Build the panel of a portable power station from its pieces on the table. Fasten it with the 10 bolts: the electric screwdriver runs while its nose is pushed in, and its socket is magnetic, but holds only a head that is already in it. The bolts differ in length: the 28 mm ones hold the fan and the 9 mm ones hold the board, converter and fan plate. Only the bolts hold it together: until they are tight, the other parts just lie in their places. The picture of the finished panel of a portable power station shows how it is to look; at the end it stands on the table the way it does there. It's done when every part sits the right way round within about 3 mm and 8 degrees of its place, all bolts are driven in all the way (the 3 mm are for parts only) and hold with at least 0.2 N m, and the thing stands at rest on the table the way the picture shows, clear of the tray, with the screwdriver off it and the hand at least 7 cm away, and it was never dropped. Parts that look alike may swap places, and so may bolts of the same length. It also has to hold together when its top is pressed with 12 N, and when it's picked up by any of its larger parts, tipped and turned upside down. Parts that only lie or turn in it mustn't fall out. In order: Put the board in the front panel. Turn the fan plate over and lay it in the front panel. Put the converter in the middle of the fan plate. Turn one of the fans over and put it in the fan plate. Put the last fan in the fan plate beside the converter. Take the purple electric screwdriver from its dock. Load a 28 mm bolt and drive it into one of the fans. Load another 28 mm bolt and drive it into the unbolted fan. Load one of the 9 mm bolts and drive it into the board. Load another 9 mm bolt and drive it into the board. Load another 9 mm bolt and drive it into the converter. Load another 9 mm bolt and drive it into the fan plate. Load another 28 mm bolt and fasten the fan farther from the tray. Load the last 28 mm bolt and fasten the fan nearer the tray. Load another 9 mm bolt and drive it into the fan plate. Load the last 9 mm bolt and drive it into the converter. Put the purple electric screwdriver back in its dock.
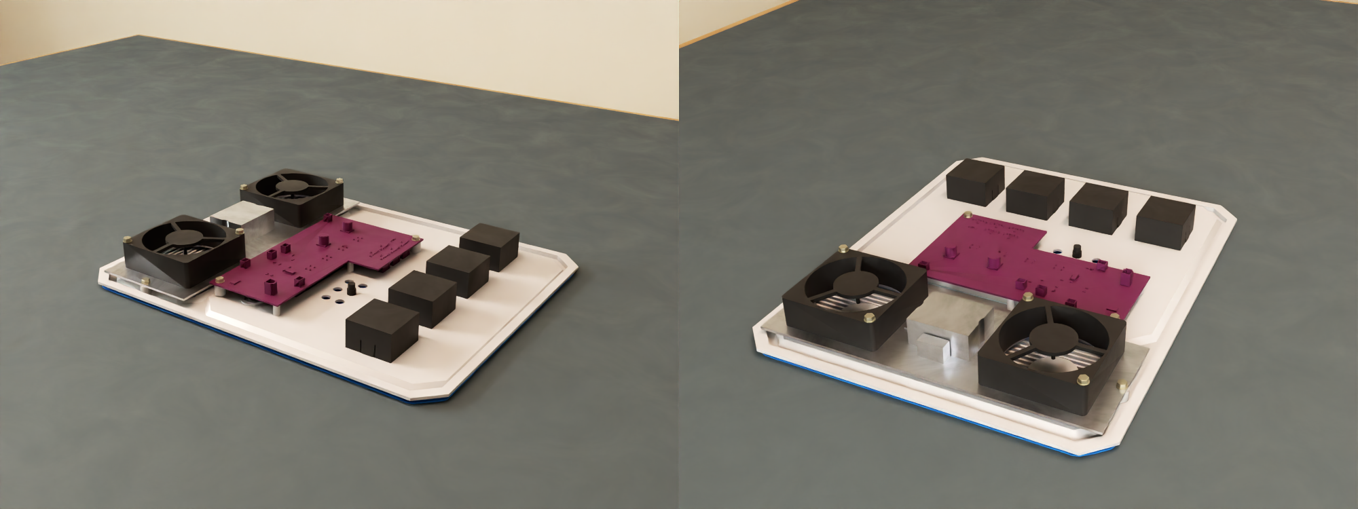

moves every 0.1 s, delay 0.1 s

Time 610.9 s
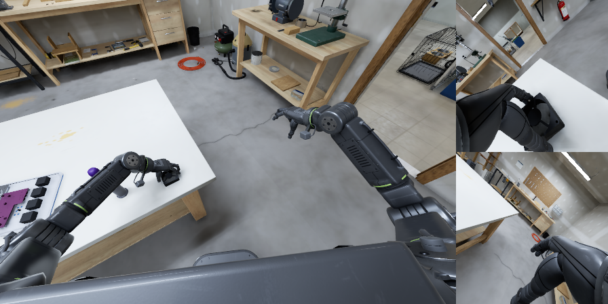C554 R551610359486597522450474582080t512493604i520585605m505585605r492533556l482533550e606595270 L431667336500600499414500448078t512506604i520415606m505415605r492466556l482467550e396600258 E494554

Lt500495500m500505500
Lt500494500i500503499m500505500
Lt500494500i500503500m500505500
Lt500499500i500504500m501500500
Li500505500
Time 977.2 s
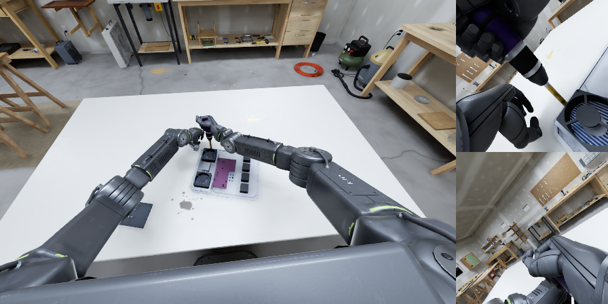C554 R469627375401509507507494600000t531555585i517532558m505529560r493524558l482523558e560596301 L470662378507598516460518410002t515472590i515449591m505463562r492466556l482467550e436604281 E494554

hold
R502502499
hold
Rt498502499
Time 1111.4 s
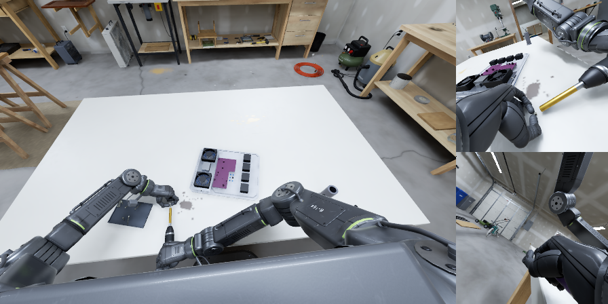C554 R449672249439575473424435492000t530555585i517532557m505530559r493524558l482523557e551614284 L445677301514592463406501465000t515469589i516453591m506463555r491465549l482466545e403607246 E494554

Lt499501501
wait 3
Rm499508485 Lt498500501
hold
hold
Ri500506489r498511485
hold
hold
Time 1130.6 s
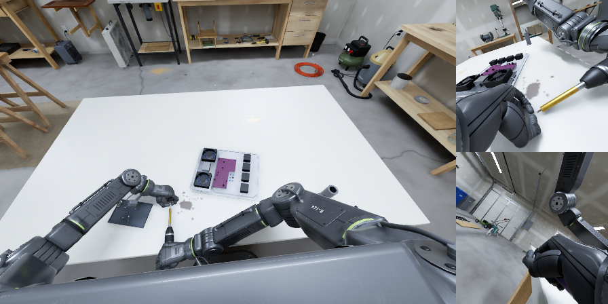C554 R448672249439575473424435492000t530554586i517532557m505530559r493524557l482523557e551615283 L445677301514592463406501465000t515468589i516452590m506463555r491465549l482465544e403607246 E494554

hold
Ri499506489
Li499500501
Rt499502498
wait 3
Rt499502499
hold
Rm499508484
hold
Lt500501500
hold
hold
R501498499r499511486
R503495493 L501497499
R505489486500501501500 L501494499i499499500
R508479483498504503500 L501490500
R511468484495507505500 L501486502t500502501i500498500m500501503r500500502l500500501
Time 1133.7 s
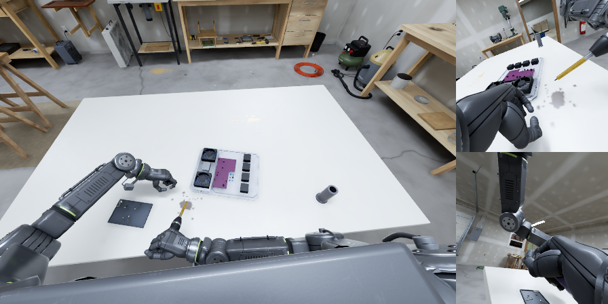C554 R449641259411545488455424548000t530555585i517532557m505530559r493524557l482523557e571627255 L444663314516594471409502458002t515472590i515449592m506464562r492465555l482467550e399601251 E494554

R503474535487519511500 L508494513508492501500
R505475537487518511500t499502499r498511486 L512494512508492502500
R506475538487519511500 L518494510508492502500
R507477539487519511500 L523494509508492501500
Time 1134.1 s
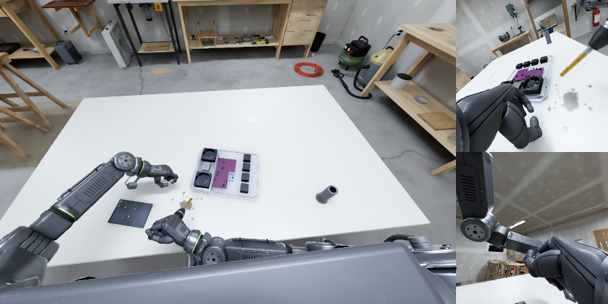C554 R449633270406533501475429565000t529555585i517532557m505530559r493524557l482523557e570628249 L446661319517596479413504451002t515472590i515449592m506464562r492466555l482467550e399601250 E494554

R509477540487519511500e488503482 L526494508507492501500
R512478540487519511500m500508484 L528494508507493501500
R514479541487519511500 L529494508507493501500
R516480541487519511500 L529494507507493501500
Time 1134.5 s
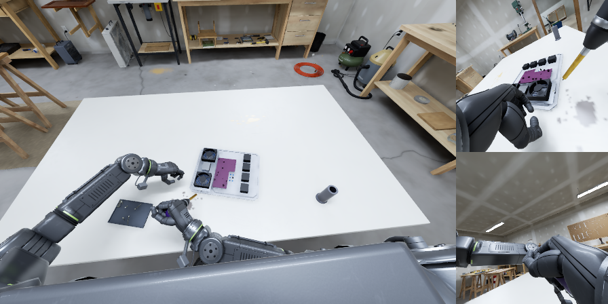C554 R451626283404523515497437578000t530555585i517532557m505530559r493524557l482523557e567629244 L452660322516598488417507444002t515471590i515449592m506464562r492466555l482467550e400603249 E494554

R518482542487519511500 L530494506507493501500
R520482543487519511500 L529494506507493501500
R522483543487519511500 L529494507507493501500
R524484543487519511500 L529494507507493501500e510508504
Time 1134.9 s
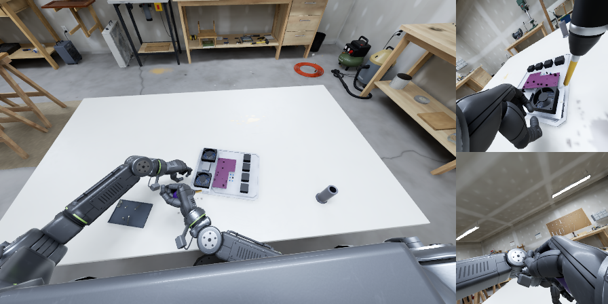C554 R456620297406515531520450584000t530555585i517532557m505530559r492524557l482523557e563630239 L461658325515599496421510439002t515471590i515449592m506464562r492466555l482467550e402605249 E494554

R525486543487519512500 L529494507506493501500
R527488543487519511500t499501499e480500495 L528494506506493501500
R528489543487519511500 L526494506506493501500
R530490542486518511500e483500505 L524495505506494501500
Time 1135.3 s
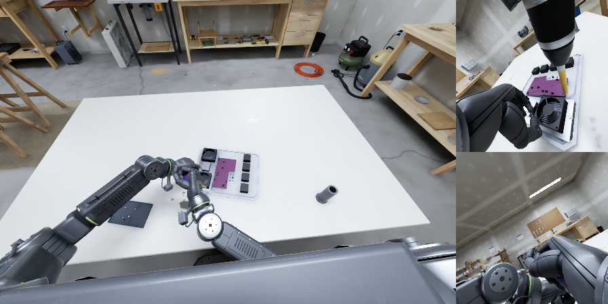C554 R464616311412510547541465584000t530555585i517532557m505530559r492524557l482523557e557630236 L469656328514599503426513434002t515471590i515449592m506464562r492466555l482467550e405607250 E494554

R531492541486518511500e488500512 L522498505506495501500
R532495540487518511500e492499519 L520500504505496500500
R529503534488516510500e498499522 L516504504504496500500
R524512527491513508500t499502500 L512507502
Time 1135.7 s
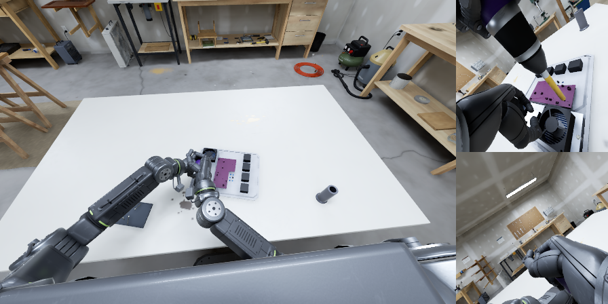C554 R473613324421508561560483579000t530555585i517532557m505530559r492524557l482523557e554630238 L476656330513599510430516431002t515471590i515449592m506464562r492466555l482467550e410611251 E494554

R516518517494508505500r499511486 L508508501
R509519508 L505508500501499501500
R504517503 L503507500
R502514500 L502507499
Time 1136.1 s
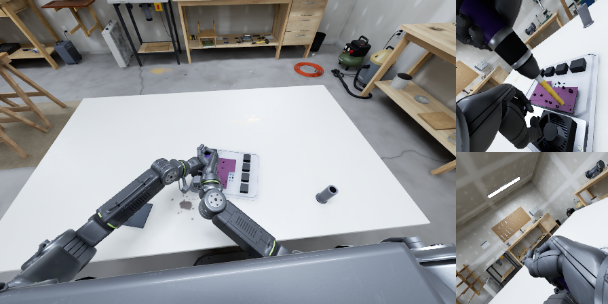C554 R479618332428507569569494572000t530554586i517532557m505530559r493524557l482523557e554630242 L479658331513598512432518429002t515472590i515449592m506464562r492466555l482467550e412613250 E494554

R501509499t499503498 L501506499
R500504499499501499500
R500501499 L501501499
R500499499498500499500
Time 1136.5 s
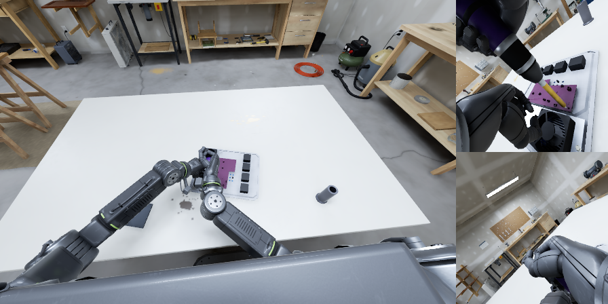C554 R480622332428507569569494572000t530555586i517532557m505530559r493524557l482523557e554630242 L479660331512598513432518429002t515472590i515449592m506464562r492466555l482467550e413614250 E494554

hold
R501499499r499511487
hold
hold
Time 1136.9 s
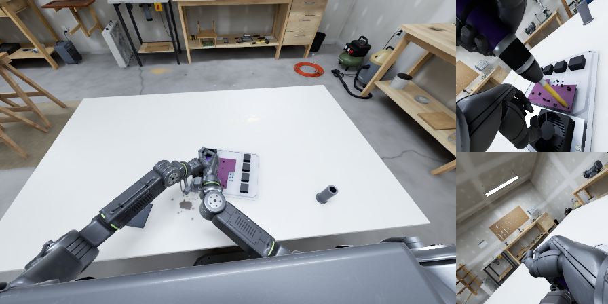C554 R479622332429509569569494572000t530555586i517532557m505530559r493524557l482523557e554630242 L479660331512598513432518429002t515471590i515449592m506464562r492466555l482467550e413614250 E494554

hold
hold
Ri500506489
Rm499508484
hold
hold
Rr498511486
hold
hold
hold
Rt499503498
hold
hold
hold
Rr499511486
Rm500508484
Rt498502498
hold
hold
hold
hold
hold
Rl499511480
hold
Rt499502500
hold
hold
Rt499502499
hold
hold
hold
hold
Rt499502498l499512481
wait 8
Rt499502500
hold
hold
Rt499502499
hold
Rr498511485
hold
hold
hold
hold
hold
Rl499511482
Rt499502498
hold
Rr499511486
R501500498
R500501498
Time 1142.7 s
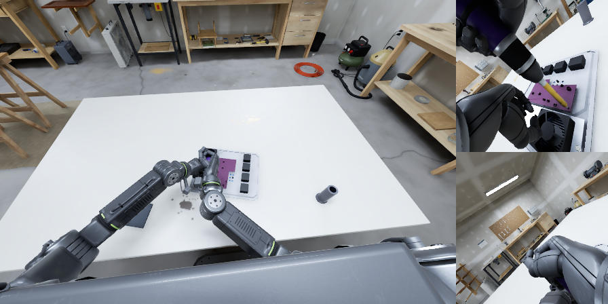C554 R479622332428509569569495572000t530555585i517532557m505530559r493524557l483523557e554630242 L479660331512598513432517429002t515471590i515449592m506464562r492466555l482467550e413614250 E494554

hold
hold
R501501499
R501501499
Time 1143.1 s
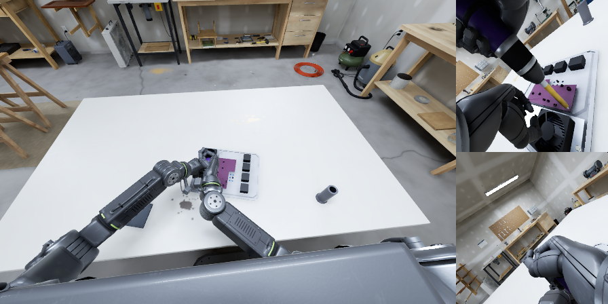C554 R479622332428509569569495572000t530555585i517532557m505530559r493524557l483523557e554630241 L479660331512598513432517429002t515472590i515449592m506464562r492466555l482467550e413614250 E494554

R501502499
R501502499t498502499
R501502499l498511482
R501499499
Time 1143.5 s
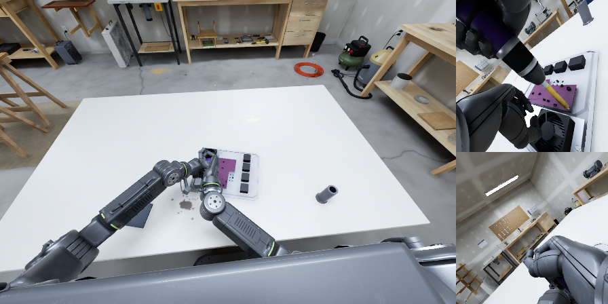C554 R479623332428509569569494572000t530555585i517532557m505530559r493524557l483523557e554630241 L479660331512598513432518429002t515471590i515449592m506464562r492466555l482467550e413614250 E494554

hold
Rt499502500
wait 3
Rt499502498l499511481
hold
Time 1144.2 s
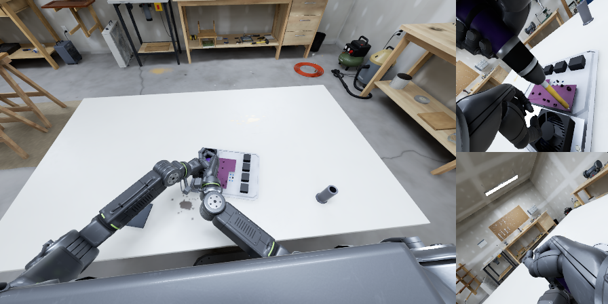C554 R479623332428509569569495572000t530555585i517532557m505530559r493524557l482523557e554630241 L479660331512598513432518429002t515472590i515449592m506464562r492466555l482467550e413614250 E494554

hold
Rr498511486
hold
Ri499506489
R501498499
R501497499l500512481
R501496499l499512481
hold
Rl499511481
Rr499511486
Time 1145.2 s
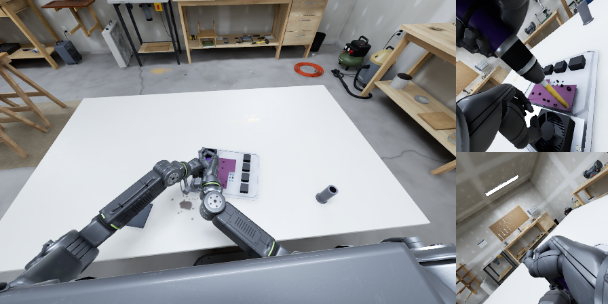C554 R479622332428509569569494572000t530555585i517532557m505530559r492524557l483523557e554630241 L479660331512598513432517429002t515471590i515449592m506464562r492466555l482467550e413614250 E494554

hold
hold
hold
hold
hold
Rt499502499i500506489
hold
hold
hold
Rl498511482
hold
hold
hold
Rm500508483
hold
Rl499511481
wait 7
Rm499508484
Rl500512481
hold
Rr499511487
Rl499511481
hold
hold
Rl498511481
Rr498511486
hold
hold
hold
Rt499503499
Rm500508484
hold
hold
Rr499511486
hold
hold
hold
hold
hold
Rl499511481
hold
hold
hold
hold
hold
Rt498502498
hold
hold
hold
Rt499502499
hold
R500500499
hold
Rl500512481
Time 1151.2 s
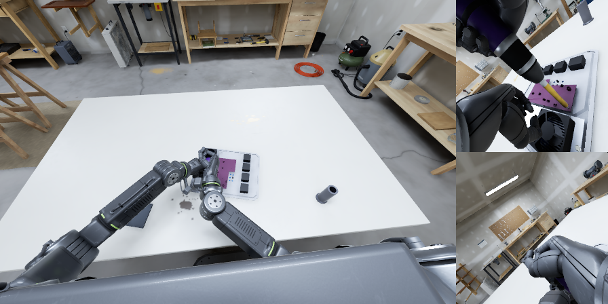C554 R479622332428509569569495572000t529555585i517532557m505530559r493524558l482523557e554630241 L479660331512598513432517429002t515471590i515449592m506464562r492466555l482467550e413614250 E494554

R501501499
hold
R501502499
R501502499l499511481
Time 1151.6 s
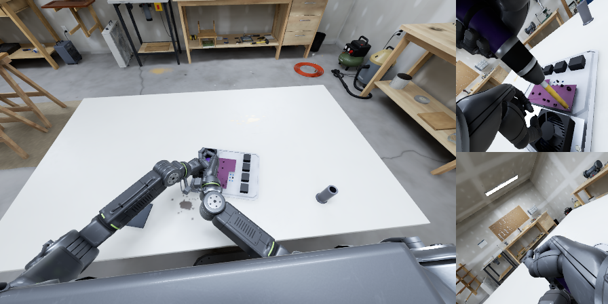C554 R479623332428509569569495572000t530555585i517532557m505530559r493524558l483523557e554630241 L479660331512598513432518429002t515472590i515449592m506464562r492466555l482467550e413614250 E494554

R501502499
R501499499
Rl498511481
hold
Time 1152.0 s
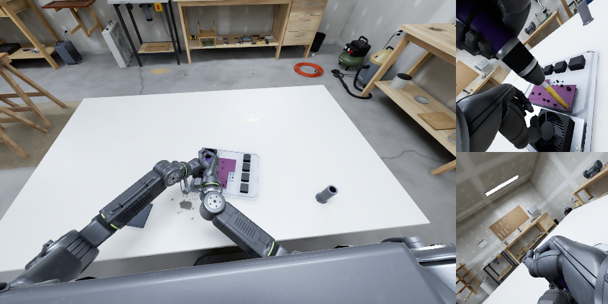C554 R479623332428509569569494572000t530555585i517532557m505530559r493524558l483523557e554630242 L479660331512598513432518429002t515472590i515449592m506464562r492466555l482467550e413614250 E494554

hold
hold
hold
hold
Rr498511485
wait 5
R501497499
hold
hold
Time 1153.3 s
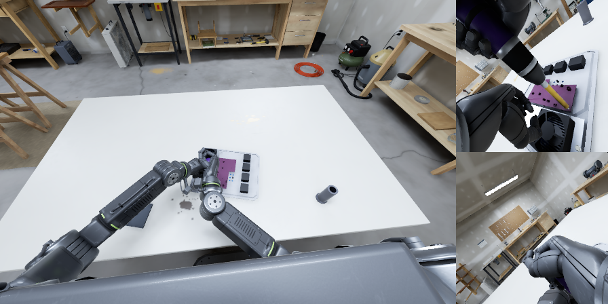C554 R479623332428509569569495572000t530555585i517532557m505530559r492524557l482523557e554630241 L479660331512598513432517429002t515472590i515449592m506464562r492466555l482467550e413614250 E494554

hold
R501498499
Rr499511486
hold
hold
hold
Rt500502500
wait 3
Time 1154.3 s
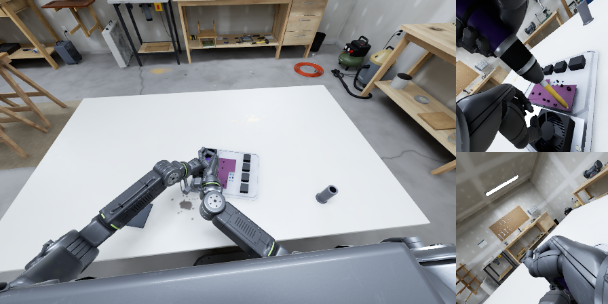C554 R479622332428509569569495572000t530555585i517532557m505530559r493524557l482523557e554630241 L479660331512598513432518429002t515471590i515449592m506464562r492466555l482467550e413614250 E494554

Rt499502498l499511481
hold
hold
hold
hold
Rt498502499i499506490
hold
hold
hold
hold
hold
hold
hold
hold
hold
hold
hold
hold
hold
hold
Ri500506489
hold
Rl500512481
hold
hold
hold
Rl499511481
hold
hold
hold
Rl498511481
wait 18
Rl499511481
Rt499502498
hold
hold
R500500498
hold
Rt499501500
hold
R501501499
hold
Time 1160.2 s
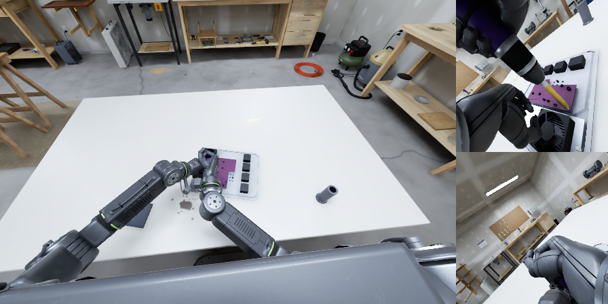C554 R479622332428509569569495572000t530555585i517532557m505530559r493524557l482523557e554630241 L479660331512598513432518429002t515471590i515449592m506464562r492466555l482467550e413614250 E494554

R501502499
R501502499
R501503499
R501499499
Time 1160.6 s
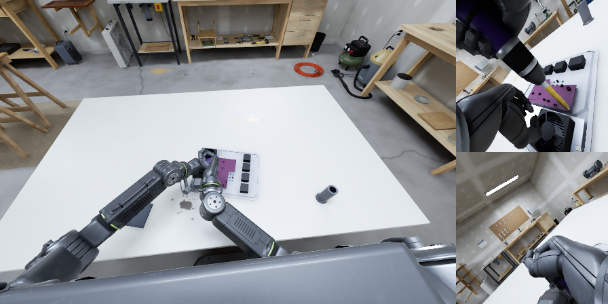C554 R479623332428509569569494572000t530555585i517532557m505530559r493524557l482523557e554630241 L479660331512598513432518429002t515472590i515449592m506464562r492466555l482467550e413614250 E494554

Rl500512481
hold
Rr498511487
Rl499511481
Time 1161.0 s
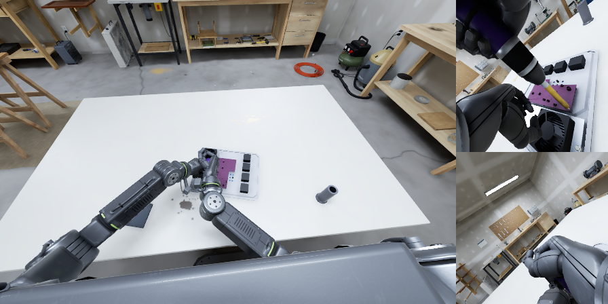C554 R479623332429509569569495572000t530555585i517532557m505530559r493524557l483523557e553630241 L479660331512598513432517429002t515471590i515449592m506464562r492466555l482467550e413614250 E494554

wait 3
Rl498511481
hold
hold
Rr499511486
hold
R501498499
R501497499
hold
R501497499
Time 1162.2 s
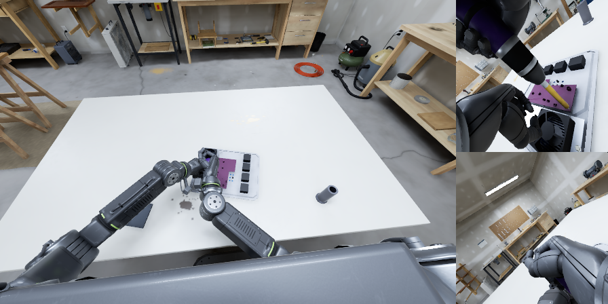C554 R479622332428509569569495572000t530555585i517532557m505530559r493524558l482523557e554630241 L479660331512598513432517429002t515471590i515449592m506464562r492466555l482467550e413614250 E494554

hold
Rt500502500
hold
Rl499511481
hold
Rt499503498
hold
Rt498503498
hold
hold
hold
Rt499502498
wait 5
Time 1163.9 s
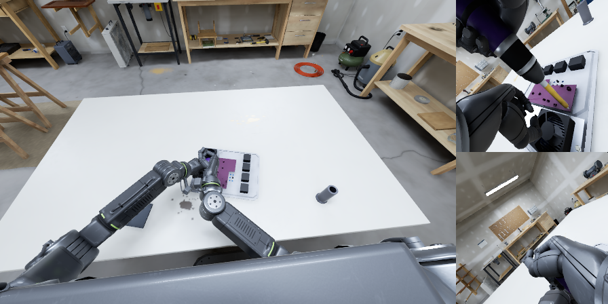C554 R479622332428509569569495572000t530555585i517532557m505530559r492524557l482523557e554630241 L479660331512598513432518429002t515471590i515449592m506464562r492466555l482467550e413614250 E494554

hold
Rr498511485
hold
hold
hold
Rt498502499
Ri499506489
hold
hold
Rr499511486
hold
hold
Rt499501499l500512481
hold
hold
hold
Rt499502500l499511481
Ri500506489
hold
hold
Rl498511481
hold
hold
Rt499502498
hold
hold
hold
hold
hold
hold
hold
hold
Rl499511481
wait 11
R501499500
hold
R502500500
hold
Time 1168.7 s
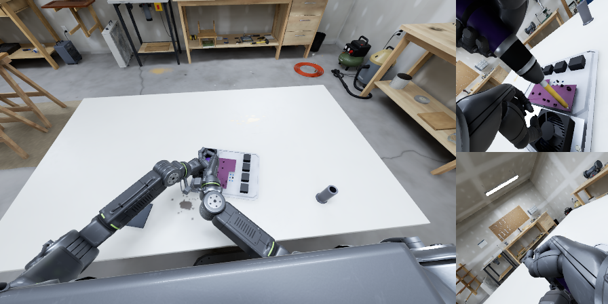C554 R479622332428509569569495572000t530555585i517532557m505530559r493524557l482523557e553630241 L479660331512598513432518429002t515471590i515449592m506464562r492466555l482467550e413614250 E494554

hold
R501500499
R501501499l500512481
R501502499t499502499
hold
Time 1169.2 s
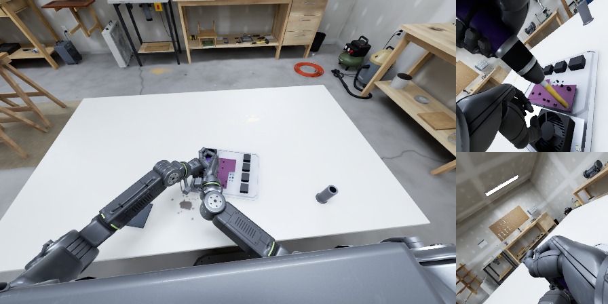C554 R479622332428509569569495572000t530555585i517532557m505530559r493524557l482523557e554630241 L479660331512598513432517429002t515471590i515449592m506464562r492466555l482467550e413614250 E494554

R501502499
R501502499
R501503499l499511481
R500504499
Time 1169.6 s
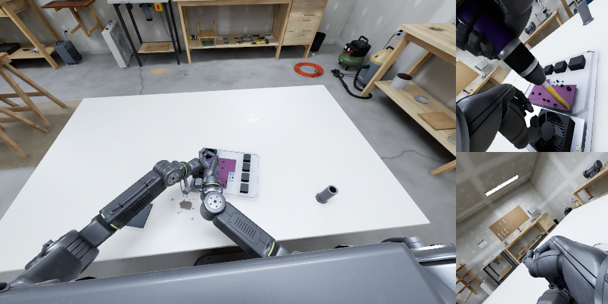C554 R479623332428509569569494572000t530555585i517532557m505530559r493524557l483523557e554630241 L479660331512598513432517429002t515472590i515449592m506464562r492466555l482467550e413614250 E494554

R500504499l498511481
hold
R501499499
Rt499503499
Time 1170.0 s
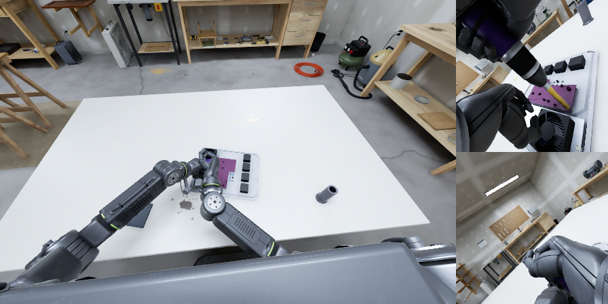C554 R479624332428509569569494572000t530555585i517532557m505530559r493524557l482523557e554630241 L479660331512598513432518429002t515472590i515449592m506464562r492466555l482467550e413614250 E494554

hold
hold
hold
hold
hold
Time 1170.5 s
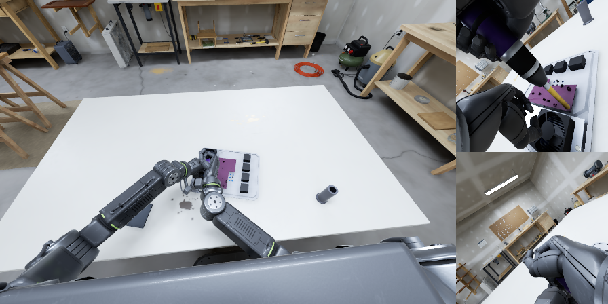C554 R479624332428509569569494572000t530555586i517532557m505530559r493524557l482523557e554630241 L479660331512598513432518429002t515471590i515449592m506464562r492466555l482467550e413614250 E494554

hold
hold
Rt499502498
hold
hold
hold
hold
hold
hold
hold
hold
Rm499508484
Rt499502500
hold
hold
hold
hold
Rm500508484
Rt499502498
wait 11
Rt498502499
hold
hold
hold
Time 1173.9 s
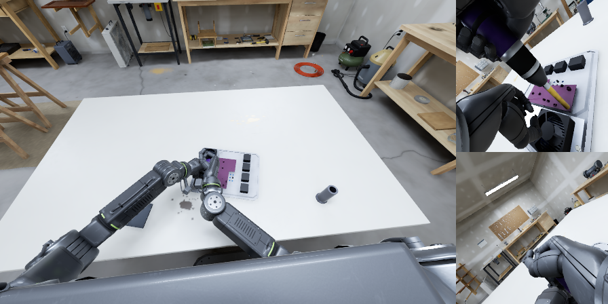C554 R479624332428509569569494572000t530555585i517532557m505530559r493524557l482523557e554630241 L479660331512598513432517429002t515471590i515449592m506464562r492466555l482467550e413614250 E494554

Rt499502499
hold
hold
hold
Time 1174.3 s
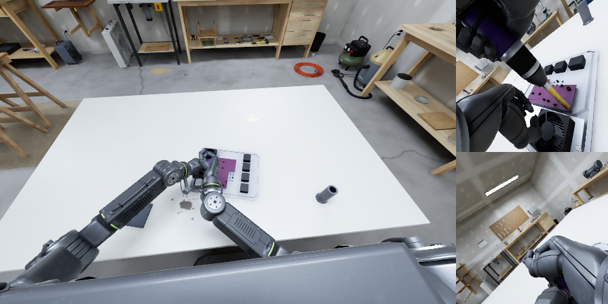C554 R479624332428509569569494572000t530555585i517532557m505530559r493524557l482523557e554630241 L479660331512598513432518429002t515471590i515449592m506464562r492466555l482467550e413614250 E494554

hold
hold
hold
Rl499511481
hold
hold
hold
hold
hold
Ri499505488
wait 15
Ri500506489
hold
hold
hold
hold
hold
hold
hold
hold
hold
hold
hold
hold
Rr499511487
hold
Rm500508484
hold
hold
hold
hold
hold
hold
Rr498511486
Rt500502499
hold
hold
Rt499502499r499511486
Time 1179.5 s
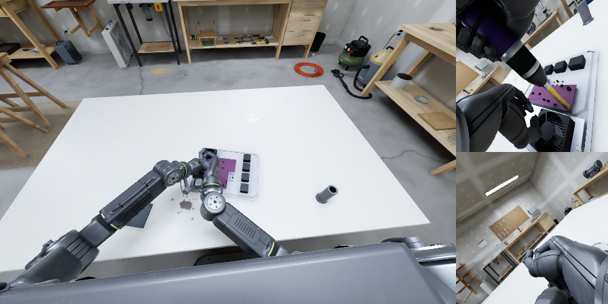C554 R479624332428509569569494572000t530555586i517532557m505530559r493524558l482523557e554630241 L479660331512598513432517429002t515472590i515449592m506464562r492466555l482467550e413614250 E494554

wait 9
Rt498502499
hold
hold
hold
hold
Rm499508484
Ri499506489
Rt499502498
hold
hold
hold
Rm500508484
hold
hold
Rt499502500
hold
hold
hold
Rr498511485
Ri500506489
hold
hold
hold
hold
hold
Rt498502498
hold
hold
Rr499511486
Rt499502499
hold
hold
hold
hold
hold
hold
R501500499
R501501499
R501502499
R501503499
Rl500511480
hold
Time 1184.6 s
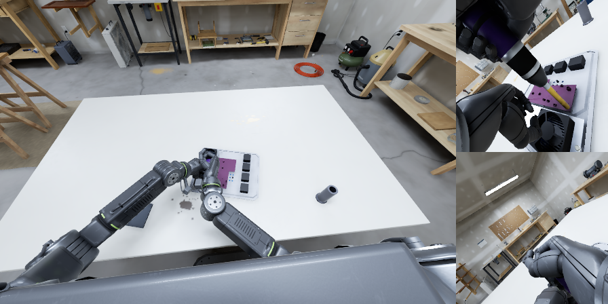C554 R479624332428509569569494572000t529555585i517532557m505530559r493524557l482523557e554630241 L479660331512598513432518429002t515471590i515449592m506464562r492466555l482467550e413614250 E494554

hold
hold
R501502499
Rl499511481
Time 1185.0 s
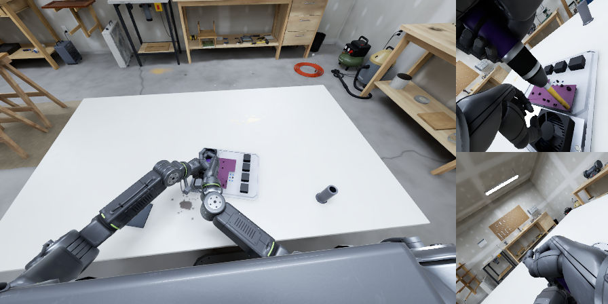C554 R479625332428510569569494572000t530555585i517532557m505530559r493524557l483523557e554630241 L479660331512598513432518429002t515472590i515449592m506464562r492466555l482467550e413614250 E494554

hold
hold
hold
R501502499
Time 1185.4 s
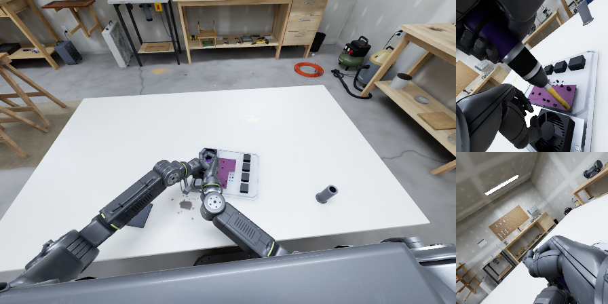C554 R479625332428510569569494572000t530555585i517532557m505530559r493524557l483523557e554630242 L479660331512598513432518429002t515472590i515449592m506464562r492466555l482467550e413614250 E494554

Rt500502499l498511481
hold
hold
R501502499
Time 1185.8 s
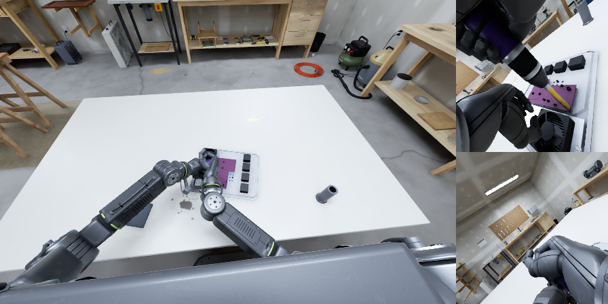C554 R479625332428510569569494572000t530555585i517532557m505530559r493524557l482523557e554630242 L479660331512598513432518429002t515471590i515449592m506464562r492466555l482467550e413614250 E494554

hold
hold
hold
R501502499i499506490
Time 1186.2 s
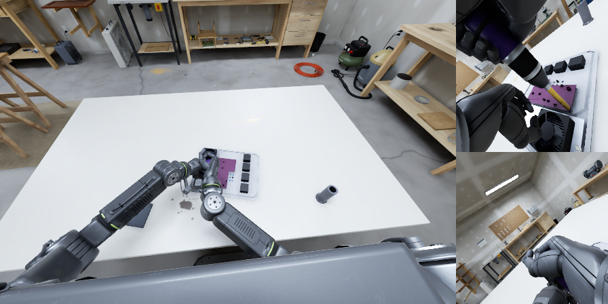C554 R479625332428510569569494572000t530555585i517532557m505530559r493524557l482523557e554630242 L479660331512598513432518429002t515472590i515449592m506464562r492466555l482467550e413614250 E494554

Rt498502499l499511481
hold
R502502499
hold
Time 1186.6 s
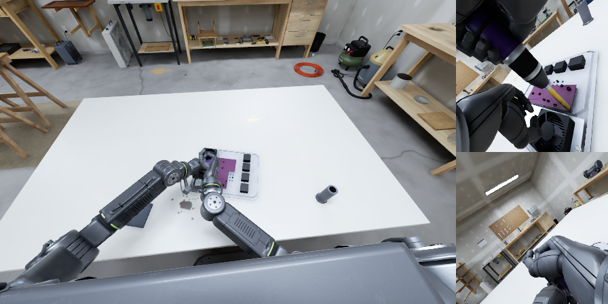C554 R479625332428510569569494572000t530555585i517532557m505530559r493524557l483523557e554630242 L479660331512598513432518429002t515472590i515449592m506464562r492466555l482467550e413614250 E494554

hold
R501503499
R501502499
R501502499
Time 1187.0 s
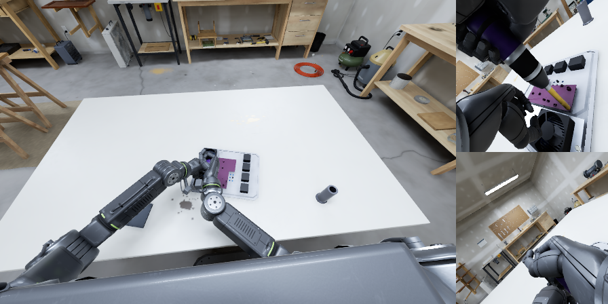C554 R479625332428510569569494572000t530555585i517532557m505530559r493524557l483523557e554630242 L479660331512598513432518429002t515471590i515449592m506464562r492466555l482467550e413614250 E494554

hold
R501502499
hold
Rt499503499
